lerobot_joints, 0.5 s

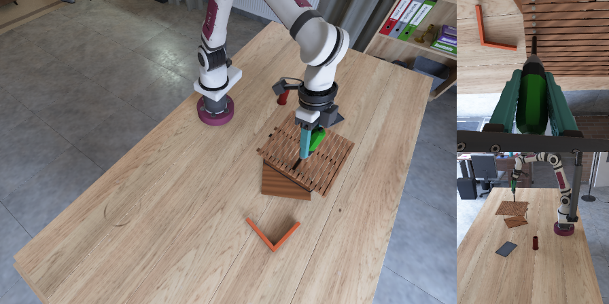R joints 22 15 89 -15 69 -33, 428 -161 298, 29 -6 -96, 18 98 0, 31. Camera 410 -489 725, -28 41 -87, 82 57 0
{"j1.pos": 22.3, "j2.pos": 15.4, "j3.pos": 89.1, "j4.pos": -15.2, "j5.pos": 68.9, "j6.pos": -32.6, "grip.pos": 38}

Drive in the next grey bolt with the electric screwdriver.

{"j1.pos": 22.4, "j2.pos": 15.6, "j3.pos": 89.6, "j4.pos": -14.9, "j5.pos": 68.2, "j6.pos": -32.5, "grip.pos": 0}
